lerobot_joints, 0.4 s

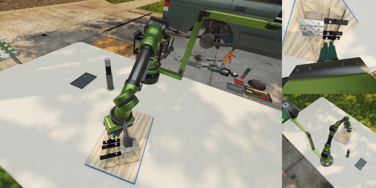R joints -24 47 -15 69 -23 76 114, 525 97 85, 4 -21 -98, 86 -50 14, 6. Camera 721 275 562, -66 -29 -69, -47 88 8
{"j1.pos": -23.7, "j2.pos": 47.3, "j3.pos": -14.6, "j4.pos": 69.4, "j5.pos": -23.1, "j6.pos": 76.4, "j7.pos": 113.7, "grip.pos": 6}

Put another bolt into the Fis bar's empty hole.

{"j1.pos": -19.4, "j2.pos": 54.7, "j3.pos": -18.2, "j4.pos": 55.8, "j5.pos": -15.5, "j6.pos": 87.2, "j7.pos": 130.5, "grip.pos": 0}
